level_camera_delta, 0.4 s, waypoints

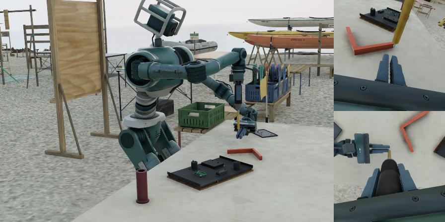R 341 360 2040, 1 100 0, -20 0 -98, 36. L 348 562 2051, -46 30 -84, -88 0 48, 5. Base. Camera 1379, -1 20 98, 100 3 0

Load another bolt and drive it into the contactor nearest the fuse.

R492501488500500500464 L510500509503502491503 B500500500
